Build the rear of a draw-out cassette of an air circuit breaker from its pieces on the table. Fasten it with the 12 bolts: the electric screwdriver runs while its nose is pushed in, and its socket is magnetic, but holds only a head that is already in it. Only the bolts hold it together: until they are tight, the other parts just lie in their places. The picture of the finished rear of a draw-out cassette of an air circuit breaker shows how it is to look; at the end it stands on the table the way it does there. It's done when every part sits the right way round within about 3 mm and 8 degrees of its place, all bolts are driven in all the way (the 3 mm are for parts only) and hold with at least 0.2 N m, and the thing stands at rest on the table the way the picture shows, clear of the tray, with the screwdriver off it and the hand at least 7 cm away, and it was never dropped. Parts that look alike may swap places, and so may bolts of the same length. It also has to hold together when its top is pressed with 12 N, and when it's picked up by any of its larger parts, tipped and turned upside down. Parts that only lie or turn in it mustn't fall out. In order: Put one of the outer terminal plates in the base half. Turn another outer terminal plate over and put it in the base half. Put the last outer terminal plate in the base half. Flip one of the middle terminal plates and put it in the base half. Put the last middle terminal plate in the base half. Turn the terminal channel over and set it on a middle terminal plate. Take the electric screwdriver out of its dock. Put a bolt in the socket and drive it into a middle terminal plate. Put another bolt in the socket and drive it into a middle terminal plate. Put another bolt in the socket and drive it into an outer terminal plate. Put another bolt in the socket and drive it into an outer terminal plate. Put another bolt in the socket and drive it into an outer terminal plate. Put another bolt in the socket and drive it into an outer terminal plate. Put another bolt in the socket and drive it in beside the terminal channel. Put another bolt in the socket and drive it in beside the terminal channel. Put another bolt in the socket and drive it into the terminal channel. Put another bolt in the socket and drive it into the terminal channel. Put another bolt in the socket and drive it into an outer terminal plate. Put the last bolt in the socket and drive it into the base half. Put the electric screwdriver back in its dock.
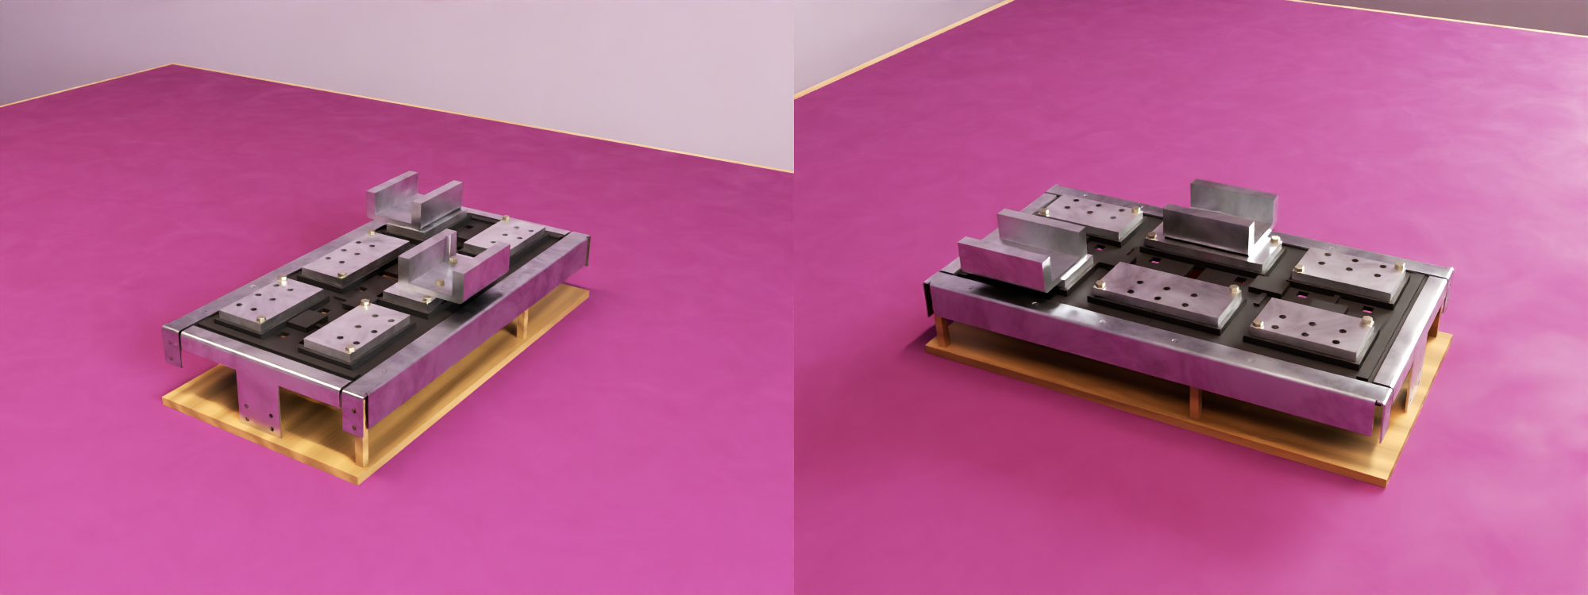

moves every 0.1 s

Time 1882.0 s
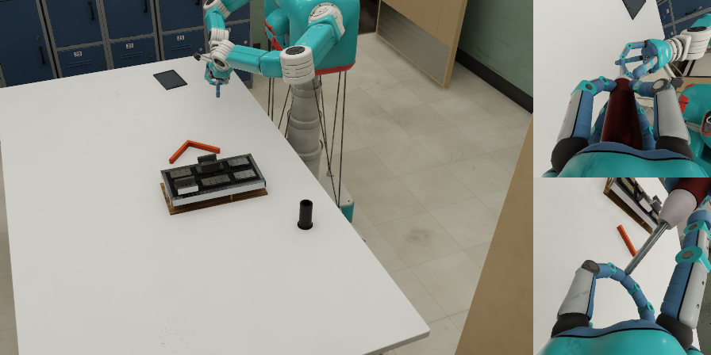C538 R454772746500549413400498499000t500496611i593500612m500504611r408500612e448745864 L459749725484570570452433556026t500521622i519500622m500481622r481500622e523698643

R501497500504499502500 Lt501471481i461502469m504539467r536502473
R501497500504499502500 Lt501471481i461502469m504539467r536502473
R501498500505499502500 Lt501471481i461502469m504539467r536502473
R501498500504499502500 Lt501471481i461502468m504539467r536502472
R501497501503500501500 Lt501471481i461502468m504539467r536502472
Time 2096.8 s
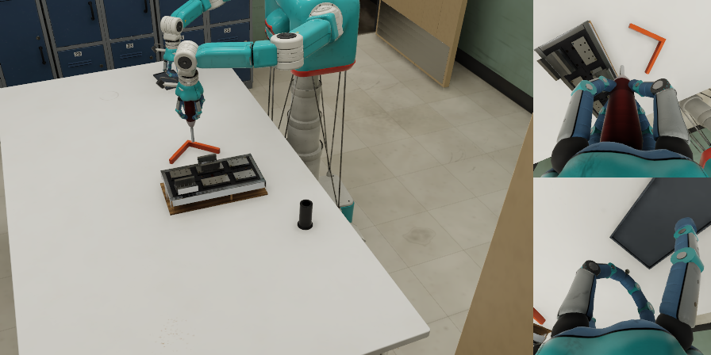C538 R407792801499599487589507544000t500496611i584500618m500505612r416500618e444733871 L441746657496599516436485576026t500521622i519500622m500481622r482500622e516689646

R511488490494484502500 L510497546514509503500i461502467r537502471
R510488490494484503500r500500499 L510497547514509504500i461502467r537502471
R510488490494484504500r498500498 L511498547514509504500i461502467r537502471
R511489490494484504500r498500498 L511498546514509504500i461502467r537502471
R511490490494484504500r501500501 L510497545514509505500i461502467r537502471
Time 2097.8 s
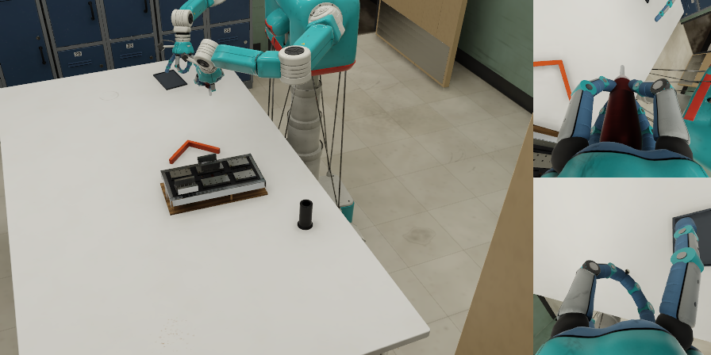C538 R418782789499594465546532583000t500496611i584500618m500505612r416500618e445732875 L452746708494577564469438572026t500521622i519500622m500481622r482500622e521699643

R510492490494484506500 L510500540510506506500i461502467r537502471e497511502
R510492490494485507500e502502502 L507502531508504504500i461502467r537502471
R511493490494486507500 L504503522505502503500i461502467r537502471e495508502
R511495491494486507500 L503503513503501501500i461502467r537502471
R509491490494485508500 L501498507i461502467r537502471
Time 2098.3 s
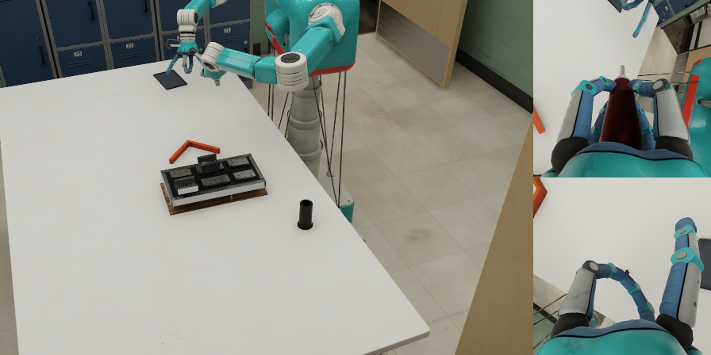C538 R423779783498589454516546587000t500496611i584500618m500505612r416500618e445733877 L455748723493568573478427565026t500521622i519500622m500481622r482500622e519704644

R511494490494485508500 Li461502467r537502471
R511495489494486508500 L501499500i461502467r537502471
R510495490494486508500 Li461502467r537502471
R511495489494486509500 Li461502467r537502471
R511495489494487510500 Li461502467r537502471
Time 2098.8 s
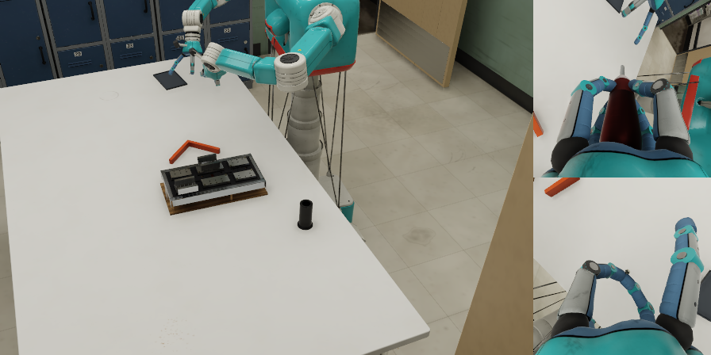C538 R428777776499583444485555582000t500496611i584500618m500505612r416500618e446735877 L455749724493567574478427565026t500521622i519500622m500481622r482500622e519705644

R510496490494487510500 Li461502467r537502471
R510496490494487509500 Li461502467r537502471
R511496490494487510500 Li461502467r537502471
R511496490494487511500 Li461502467r537502471
R511497490494487511500 Li461502467r537502471
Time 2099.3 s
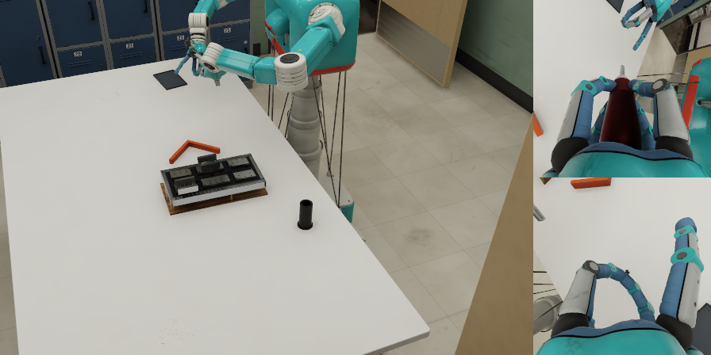C538 R434776770498576435455557568000t500496611i584500618m500505612r416500618e447736877 L455749724493567574478427565026t500521622i519500622m500481622r482500622e519705644

R511497489494488511500 Li461502467r537502471
R511497489494489511500 Li461502467r537502471
R511497490493489511500 Li461502467r537502471
R511497490493488512500 Lt500471481i461502467r537502471
R511497490494489512500 Li461502467r537502471
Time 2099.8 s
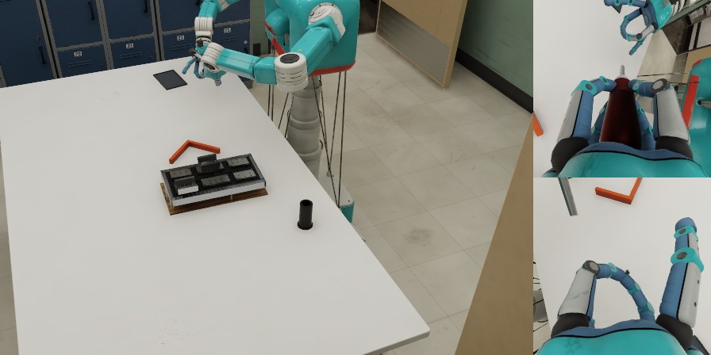C538 R439775764498567426429552549000t500496611i584500618m500505612r416500618e448739876 L455749724493567574478427565026t500521622i519500622m500481622r482500622e519705644

R511497489494489512500 Li461502467r537502471
R511498489494489513500 Li461502467r537502471
R511498490494490514500 Li461502467r537502471
R510498490494491513500 Li461502467r537502471
R510498490494491513500 Li461502467r537502471
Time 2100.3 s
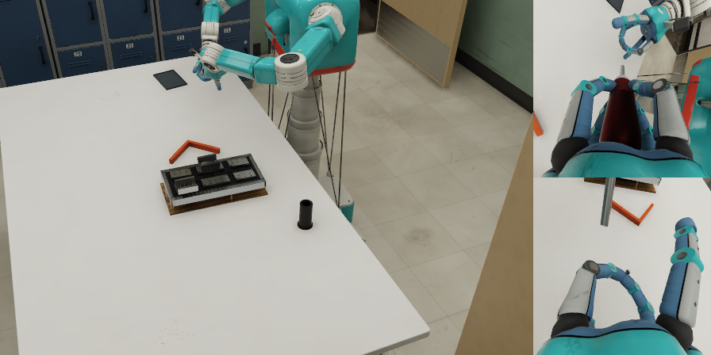C538 R444774758498558419411536528000t500496611i584500618m500505612r416500618e449741874 L455749724493567574478427565026t500520622i519500622m500481622r482500622e519705644

R510499490494491514500 Li461502467r537502471
R510498490494491514500 Li461502467r537502471
R510498490494491514500 Li461502467r537502471
R510498490494492514500 Li461502467r537502471
R509498491495493513500 Li461502467r537502471
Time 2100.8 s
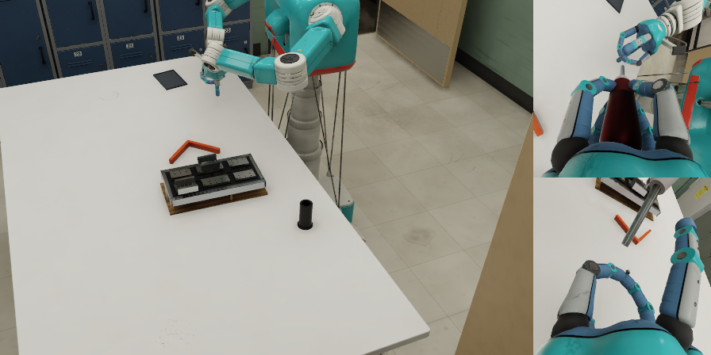C538 R449774752498548412401513509000t500496611i584500618m500505612r416500618e450745871 L455749724493567574478427565026t500520622i519500622m500481622r482500622e519705644

R508499492496494511500 Li461502467r537502471
R506499494497495508500 Li461502467r537502471
R504499497498497505500 Li461502467r537502471
R502498499 Li461502467r537502471
Li461502467r537502471
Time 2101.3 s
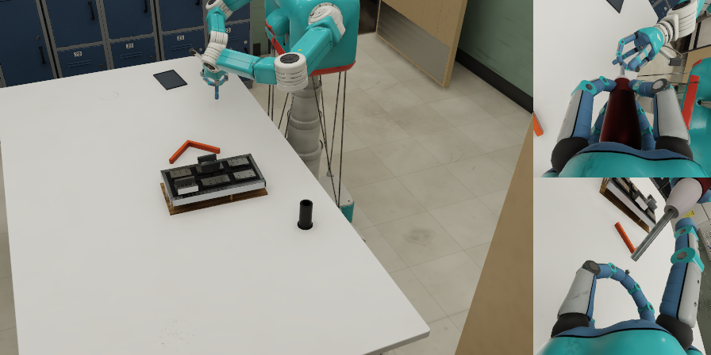C538 R452774749498544410400500502000t500496611i584500618m500505612r416500618e451746870 L455749724493567574478427565026t500520622i519500622m500481622r482500622e519705644

R501498500 Li461502467r537502471
Li461502467r537502471
Li461502467r537502471
Li461502467r537502471
Li461502467r537502471
Li461502467r537502471
Li461502467r537502471
Li461502467r537502471
Li461502467r537502471
Li461502467r537502471
Li461502467r537502471
Li461502467r537502471
Li461502467r537502471
Li461502467r537502471
Li461502467m501538470r537502471
Li461502467r537502471
Li461502467r537502471
Li461502467r537502471
Li461502467r537502471
Li461502467r537502471
Li461502467r537502471
Li461502467r537502471
Li461502467r537502471
Li461502467r537502471
Li461502467r537502471
Li461502467r537502471
Li461502467r537502471
Li461502467r537502471
Li461502467r537502471
Li461502467r537502471
Li461502467r537502471
Li461502467r537502471
Li461502467r537502471
Li461502467r537502471
Li461502467r537502471
Li461502467r537502471
Li461502467r537502471
Li461502467r537502471
Li461502467r537502471
Li461502467r537502471
Li461502467r537502471
Li461502467m501538470r537502471
Li461502467m501538470r537502471
Li461502467m501538470r537502471
Li461502467m501538470r537502471
Li461502467m501538470r537502471
Li461502467m501538470r537502471
Li461502467m501538470r537502471
Li461502467m501538470r537502471
Li461502467m501538470r537502471
Li461502467m501538470r537502471
Li461502467m501538470r537502471
Li461502467m501538470r537502471
Li461502467m501538470r537502471
Li461502467m501538470r537502471
Li461502467m501538470r537502471
Li461502467m501538470r537502471
Li461502467m501538470r537502471
Li461502467m501538470r537502471
Li461502467m501538470r537502471
Li461502467m501538470r537502471
Li461502467m501538470r537502471
Li461502467m501538470r537502471
Li461502467m501538470r537502471
Li461502467m501538470r537502471
Li461502467m501538470r537502471
Li461502467m501538470r537502471
Li461502467m501538470r537502471
Li461502467m501538470r537502471
Li461502467m501538470r537502471
Li461502467m501538470r537502471
Li461502467m501538470r537502471
Li461502467m501538470r537502471
Li461502467m501538470r537502471
Li461502467m501538470r537502471
Li461502467m501538470r537502471
Li461502467m501538470r537502471
Li461502467m501538470r537502471
Li461502467m501538470r537502471
Li461502467m501538470r537502471
Li461502467m501538470r537502471
Li461502467m501538470r537502471
Li461502467m501538470r537502471
Li461502467m501538470r537502471
Li461502467m501538470r537502471
Li461502467m501538470r537502471
Li461502467m501538470r537502471
Li461502467m501538470r537502471
Li461502467m501538470r537502471
Li461502467m501538470r537502471
Li461502467m501538470r537502471
Li461502467m501538470r537502471
Li461502467m501538470r537502471
Li461502467m501538470r537502471
Li461502467m501538470r537502471
Li461502467m501538470r537502471
Li461502467m501538470r537502471
Li461502467m501538470r537502471
Li461502467m501538470r537502471
Li461502467m501538470r537502471
Li461502467m501538470r537502471
Rm500496497 Li461502467m501538470r537502471
R501497499500499500500i501500499r499500499 Li461502467m501538470r537502471
R502495498500499499500t500502499i502500498m500497498r497500498 Li461502467m501538470r537502471
R503495498500499498500i504500498r496500498 Li461502467m501538470r537502471
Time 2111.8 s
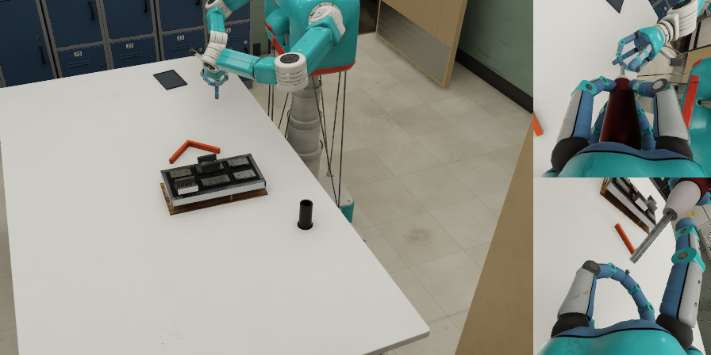C538 R452773749499544410400501501000t500496612i584500617m500505612r415500617e450745869 L455749724493567574478427565026t500520622i519500622m500481622r482500622e519705644

R503495498500498498500i504500497r496500497 Li461502467m501538470r537502471
R502495498501498499500i504500497m500498498r497500498 Li461502467m501538470r537502471
R502495498501499499500i504500496r495500496 Li461502467m501538470r537502471
R503496498500499499500i506500495 Li461502467m501538470r537502471
R502496499 Li461502467m501538470r537502471
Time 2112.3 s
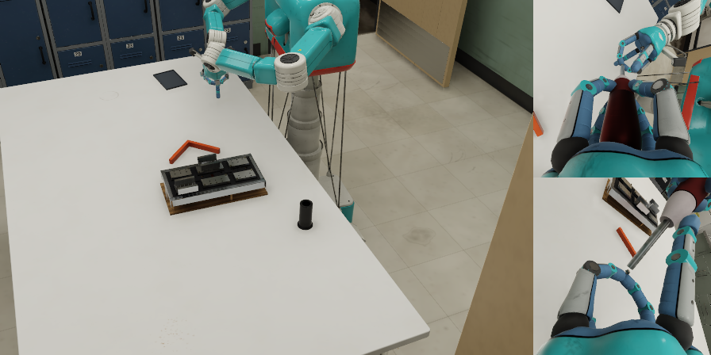C538 R453772747503544410400503498000t500497612i588500615m500505612r410500614e448743867 L455749724493567574478427565026t500520622i519500622m500481622r482500622e519705644

R501496499 Li461502467m501538470r537502471
Li461502467m501538470r537502471
R501497499r499500499 Li461502467r537502471
Li461502467r537502471
R501498499501500500500 Li461502467r537502471
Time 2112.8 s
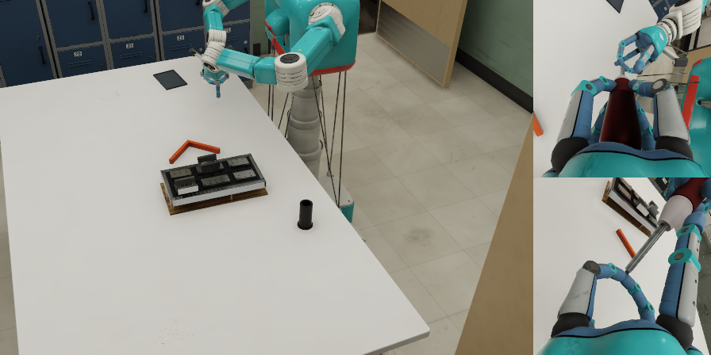C538 R453771747503544410400504498000t500497612i591500613m500505612r407500612e447742867 L455749724493567574478427565026t500520622i519500622m500481622r482500622e519705644

Li461502467r537502471
R501498499502500500500 Li461502467r537502471
R501498500503500501500 Li461502467r537502471
R501498500504499501500 Li461502467r537502471
R501498500504499501500 Li461502467r537502471
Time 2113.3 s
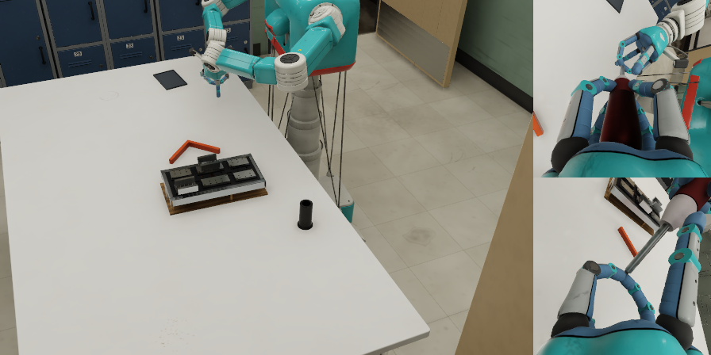C538 R454771746504549413400503498000t500497612i591500613m500505612r408500612e446741865 L455749724493567573478427565026t500521622i519500622m500481622r482500622e519705644

R500498500504500501500 Li461502467r537502471
R501498500504500501500 Li461502467r537502471
R501497500505499501500e494488494 Li461502467r537502471
R501497501505499501500 Li461502467r537502471
R501497500504500500500 Li461502467m501538470r537502471
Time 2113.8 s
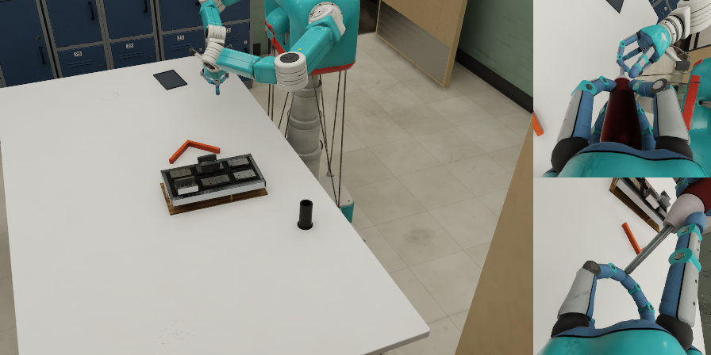C538 R453771746503556417400501497000t500497612i591500613m500505612r408500612e443736863 L455748724493568573478427565026t500521622i519500622m500481622r482500622e519704644

R502498500504500500500 Li461502467r537502471
R501497500503499501500 Li461502467r537502471
R500497500502499501500 Li461502467m501538470r537502471
R500497501 Li461502468m501538470r537502472
R501497501501500500500 Li461502467r537502471
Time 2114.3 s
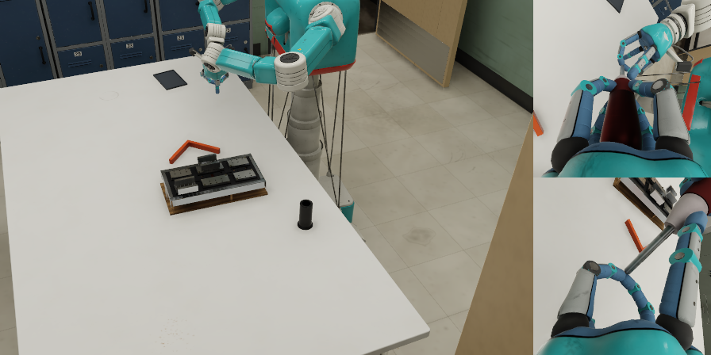C538 R453771747504560420400501496000t500497612i591500613m500505612r408500612e442734861 L455749724493568573478427565026t500520622i519500622m500481622r482500622e519704644

Li461502467r537502471
Li461502467r537502471
Li461502467r537502471
R500499499 Li461502467r537502471
Li461502467r537502471
R501499499 Li461502467r537502471
Li461502467r537502471
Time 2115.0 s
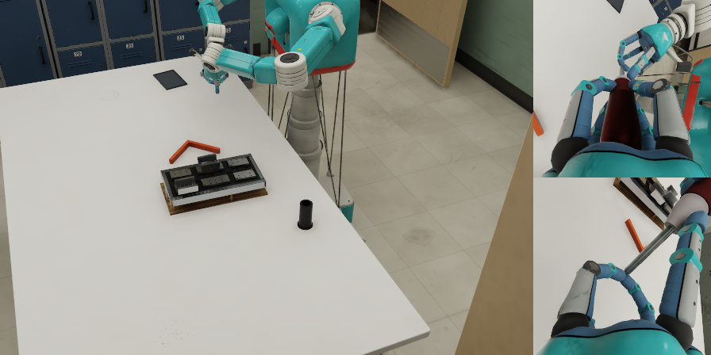C538 R453771746504560420400501496000t500497612i592500612m500505612r408500612e442734861 L455749724493568573478427565026t500520622i519500622m500481622r482500622e519704644

R501498500 Li461502468m501538470r537502472
R501497500 Li461502467m501538470r537502471
R501497501 Li461502467m501538470r537502471
Li461502467m501538470r537502471
R501498501500500500500 Li461502467r537502471
R501499501 Li461502467r537502471
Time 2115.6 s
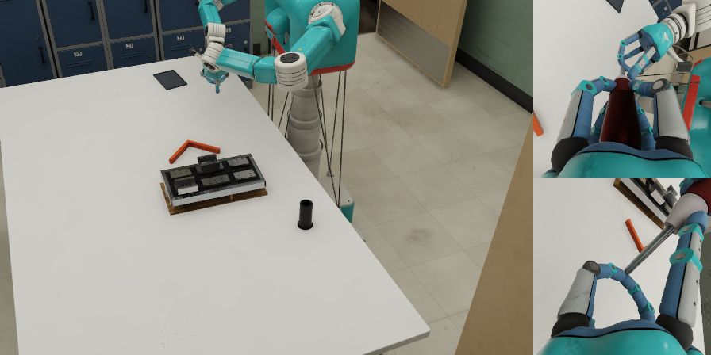C538 R453771747504560420400501496000t500497612i592500612m500505612r408500612e442734861 L455749724493567573478427565026t500520622i519500622m500481622r482500622e519704644

R500499502 Li461502467r537502471
R500500502499500500500 Li461502467r537502471
R501500503 Li461502467m501538469r537502471
R501501504499501500500 Li461502467m501538469r537502471
R500501505 Li461502467m501538469r537502471
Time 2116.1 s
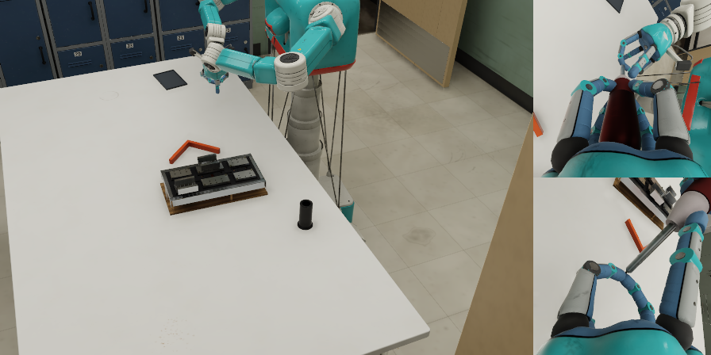C538 R453771748504559419400501497000t500497612i592500613m500505612r408500612e443735863 L455749724493567574478427565026t500520622i519500622m500481622r482500622e518704644

R500502505 Li461502467m501538469r537502471
R500503505 Li461502467m501538469r537502471
R501502503t500501499 Li461502468m501538470r537502472
Li461502467m501538470r537502471
Li461502467m501538470r537502471
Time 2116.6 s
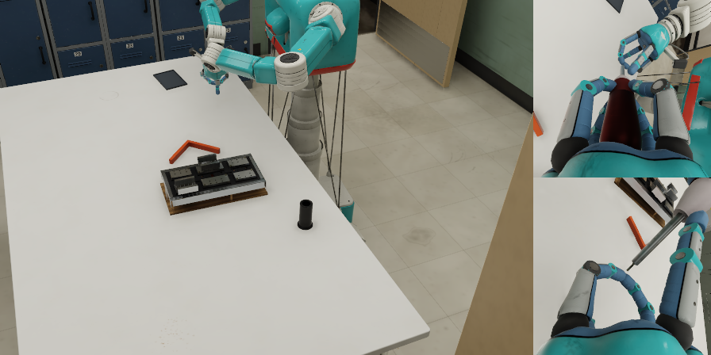C538 R453773749503559419400502497000t500497611i592500612m500505612r408500612e443735865 L455749724493567574478427565026t500520622i519500622m500481622r482500622e519704644

Li461502467m501538469r537502471
Li461502468m501538470r537502472
Li461502468m501538470r537502472
Lt500471480i461502467m501538470r537502471
Li461502467m501538470r537502471
Li461502468m501538470r537502472
Li461502468m501538470r537502472
Li461502468m501538470r537502472
Li461502468m501538470r537502472
Li461502468m501538470r537502472
Lt500471481i461502468m501538470r537502472
Li461502468m501538470r537502472
Li461502468m501538470r537502472
Li461502467m501538469r537502471
Li461502467m501538469r537502471
Li461502468m501538470r537502472
Li461502468m501538470r537502472
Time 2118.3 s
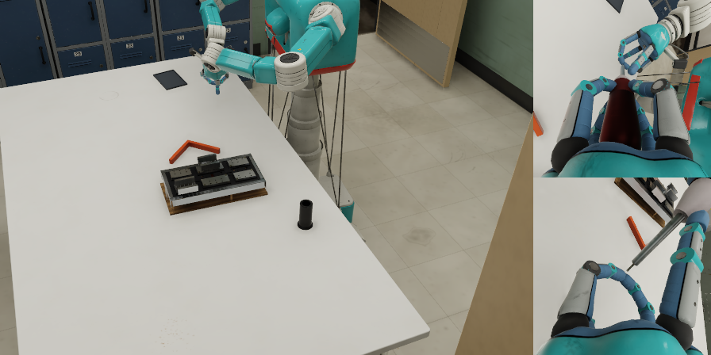C538 R453773749503559419400502497000t500497611i592500612m500505612r408500612e443736864 L455749724493567574478427565026t500520622i519500622m500481622r482500622e519704644

Li461502468m501538470r537502472
Li461502468m501538470r537502472
Li461502467m501538469r537502471
Li461502467m501538469r537502471
Li461502468m501538470r537502472
Li461502468m501538470r537502472
Li461502468m501538470r537502472
Li461502468m501538470r537502472
Li461502467m501538469r537502471
Li461502467m501538469r537502471
Li461502468m501538470r537502472
Li461502468m501538470r537502472
R501498501i502500498m500498499r498500498 L501497500i461502468m501538470r537502472
R501497503t500499499i503500497m500500499r497500497 L501496499i461502468m501538470r537502472
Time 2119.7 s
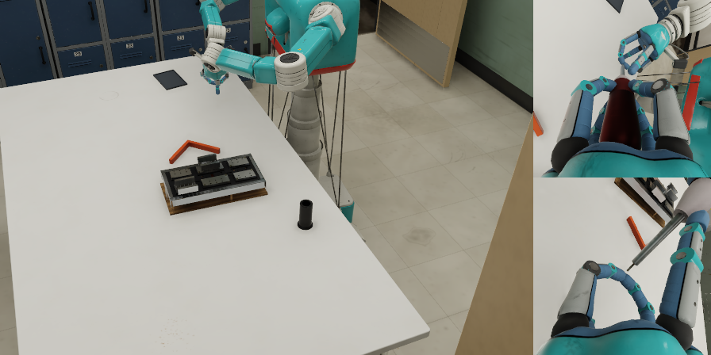C538 R453773750503559419400502497000t500497611i592500612m500505612r408500612e443735865 L455749724493567574478427565026t500520622i519500622m500481622r482500622e519704644

R500494506t500495500m500504500 L502494496498500500500i461502467m501538469r537502471
R499488511502501499500t500492500i505500495m500506500r496500496 L503493490495500500500i461502467m501538469r537502471
R497483517505502498500i506500495 L506492485491500499500i461502468m501538470r537502472
R496477524508504497500t500494500m500506500 L510490479486500499500i461502468m501538470r537502472
R494473529510506496500t500497500i503500497m500504500 L513490474481500498500i461502468m501538470r537502472
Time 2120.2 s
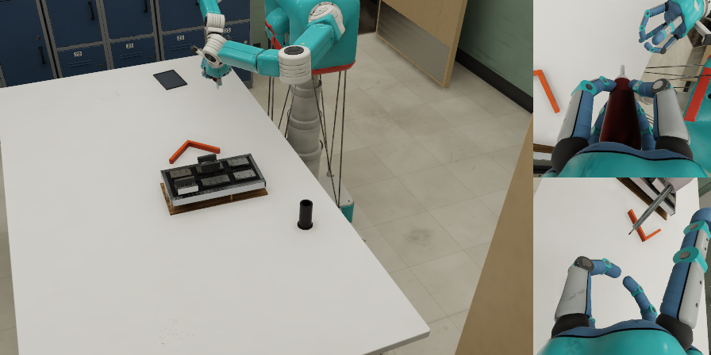C538 R451765759502565424400505502010t500488611i596500609m500512611r408500612e442728870 L458746715494579561477440576026t500520622i519500622m500481622r482500622e521698643

R492470532511507496500 L516492471476500498500i461502468m501538470r537502472
R490468533512507495500i501500499m500501500e494457518 L517493469473501497500i461502468m501538470r537502472
R489467533513507495500i503500497 L517494468472500497500i461502467m501538469r537502471
R489467533513507495500i503500497 L516495470474500498500i461502468m501538470r537502472
R490466535513507495500 L515495475477500498500i461502468m501538470r537502472
